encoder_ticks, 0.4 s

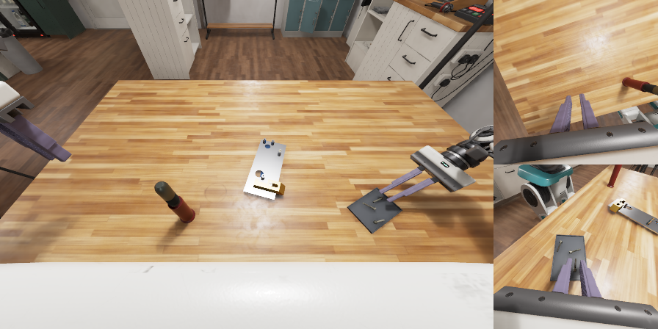R joints 57 68 -74 52 -57 99 49, 366 -456 39, -25 64 -73, 93 36 0, 20. L joints 72 80 -52 106 93 -110 17, 380 442 232, 0 0 -100, -14 -99 0, 20. Torso joints 333. Base. Head 0 55. Camera 142 0 531, 57 0 -82, 0 -100 0
2693,2818,1203,2645,1402,3176,2601,20,2862,2962,1458,3256,3104,795,2242,20,333,0,0,2048,2048,2674

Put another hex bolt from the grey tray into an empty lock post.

2687,2813,1202,2640,1402,3170,2597,20,2862,2962,1458,3255,3104,795,2242,20,333,0,0,2048,2048,2674
